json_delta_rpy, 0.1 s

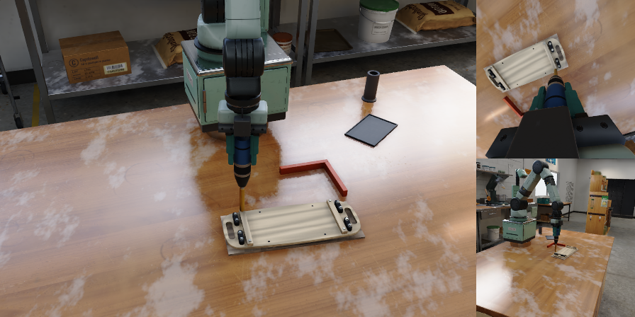R 396 -106 940, 3 -1 -100, -33 -94 0, 36. Camera 1178 -361 1541, -77 24 -59, 30 95 0

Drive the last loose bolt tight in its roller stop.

{"arm": {"position": {"x": 0.0, "y": 0.0, "z": -0.3}, "grip": 0.28}}
